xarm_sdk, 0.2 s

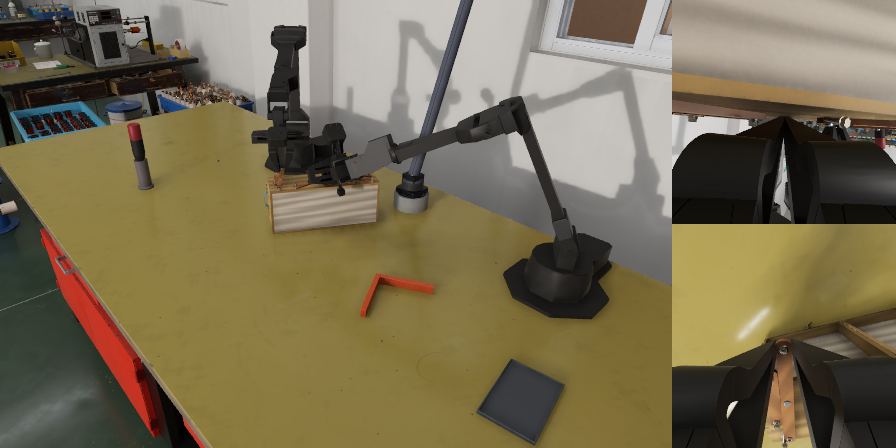R 298 -216 131, 2 2 -100, -76 65 0, 12. L 245 -105 136, -27 -85 -46, 96 -29 -1, 0. Camera 1002 781 664, -58 -64 -50, -74 67 1
right.set_servo_cartesian([297.9, -215.7, 131.1, 179.9, 1.5, -130.5])
right.set_gripper_position(156)
left.set_servo_cartesian([244.8, -104.6, 135.9, -179.0, 62.6, 73.7])
left.set_gripper_position(0)

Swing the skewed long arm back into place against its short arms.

right.set_servo_cartesian([298.2, -215.8, 134.5, 180.0, 2.0, -130.5])
right.set_gripper_position(27)
